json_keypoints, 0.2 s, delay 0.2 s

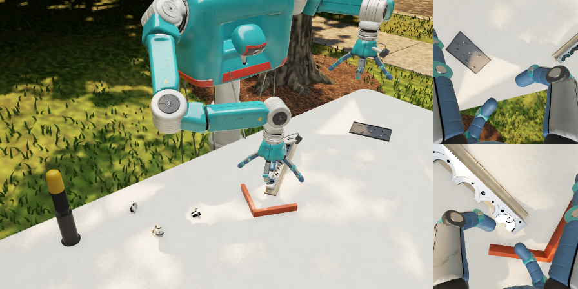R 414 -152 55, 0 0 -100, 53 -85 0, 37, tips 0 -25 111, 96 0 108, 0 25 111, -96 0 109. L 377 270 264, 1 0 -100, 48 -88 0, 37, tips 0 25 111, 95 0 110, 0 -25 111, -96 0 109. Base. Camera 1056 -825 734, -68 50 -53, 59 81 0
{"right": {"points": [413.6, -151.7, 175.4, 398.5, -127.3, 55.4, 428.9, -175.8, 55.3], "thumb": [0.0, -25.1, 111.3], "index": [95.9, 0.0, 108.5], "middle": [0.0, 25.4, 111.2], "ring": [-96.3, 0.0, 108.5]}, "left": {"points": [376.7, 269.9, 383.8, 390.9, 245.3, 263.8, 363.8, 295.4, 263.8], "thumb": [0.0, 25.2, 111.3], "index": [95.1, 0.0, 109.6], "middle": [0.0, -25.2, 111.1], "ring": [-95.6, 0.0, 108.5]}, "base": [0.0, 0.0, 0.000]}

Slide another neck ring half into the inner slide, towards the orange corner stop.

{"right": {"points": [412.9, -155.7, 183.1, 397.2, -131.5, 63.1, 428.4, -179.6, 63.0], "thumb": [0.0, -24.5, 111.4], "index": [95.2, 0.0, 109.1], "middle": [0.0, 24.7, 111.1], "ring": [-96.0, 0.0, 108.8]}, "left": {"points": [376.5, 269.8, 383.9, 390.6, 245.4, 263.8, 363.7, 295.2, 263.9], "index": [96.2, 0.0, 108.5], "middle": [0.0, -25.3, 111.1], "ring": [-95.7, 0.0, 108.4]}}
